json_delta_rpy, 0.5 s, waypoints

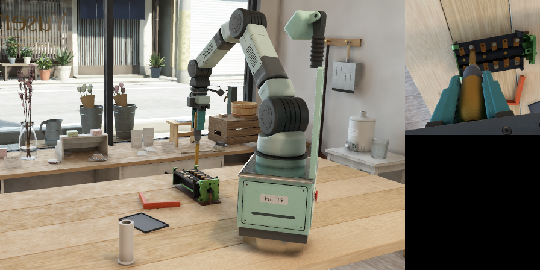R 365 -418 258, 0 0 -100, -67 75 0, 30. Camera -154 1513 623, 25 -95 -20, -97 -26 3

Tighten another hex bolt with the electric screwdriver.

{"arm": {"position": {"x": 1.3, "y": 0.7, "z": -1.7}, "rotation": {"roll": 0.0, "pitch": 0.0, "yaw": 0.4}, "grip": 0.21}}
